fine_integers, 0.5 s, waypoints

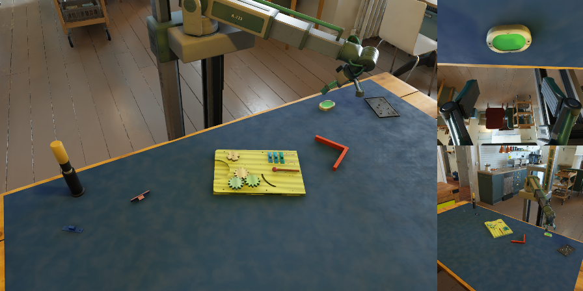R 445 432 93, -53 -7 -85, 13 -99 0, 88. Base. Camera 1321 -543 872, -66 32 -67, 44 90 0
44543,43228,9300,29797,1890,-8569,8850,0,0,0

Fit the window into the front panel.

44645,43179,1364,29695,2198,-8576,8852,0,20,0
